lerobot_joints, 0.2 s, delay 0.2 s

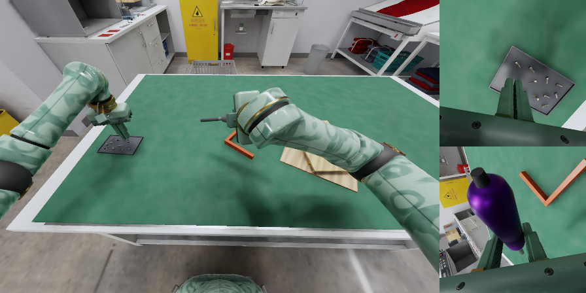R joints 80 22 -64 128 73 -133 26, 552 -50 186, 79 12 -60, -60 -10 -80, 31. L joints 75 42 -43 76 116 -140 -93, 604 359 61, -3 0 -100, -22 98 0, 2. Torso joints 188. Base. Head 0 50. Camera 214 0 456, 65 0 -76, 0 -100 0
{"right_j1.pos": 80.4, "right_j2.pos": 22.2, "right_j3.pos": -63.5, "right_j4.pos": 127.6, "right_j5.pos": 72.9, "right_j6.pos": -132.6, "right_j7.pos": 25.8, "right_grip.pos": 28, "left_j1.pos": 74.9, "left_j2.pos": 41.5, "left_j3.pos": -42.7, "left_j4.pos": 76.2, "left_j5.pos": 115.8, "left_j6.pos": -140.1, "left_j7.pos": -92.6, "left_grip.pos": 1, "t1.pos": 188.1, "forward.pos": 0.0, "left.pos": 0.0, "turn_left.pos": 0.0, "pan.pos": 0.0, "tilt.pos": 49.7}

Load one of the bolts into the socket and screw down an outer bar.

{"right_j1.pos": 80.4, "right_j2.pos": 22.3, "right_j3.pos": -63.5, "right_j4.pos": 127.7, "right_j5.pos": 72.9, "right_j6.pos": -132.7, "right_j7.pos": 25.9, "right_grip.pos": 0, "left_j1.pos": 76.6, "left_j2.pos": 42.1, "left_j3.pos": -45.7, "left_j4.pos": 77.7, "left_j5.pos": 116.5, "left_j6.pos": -138.0, "left_j7.pos": -80.5, "left_grip.pos": 0, "t1.pos": 188.2, "forward.pos": -0.1, "left.pos": 0.0, "turn_left.pos": 0.0, "pan.pos": 0.1, "tilt.pos": 49.7}
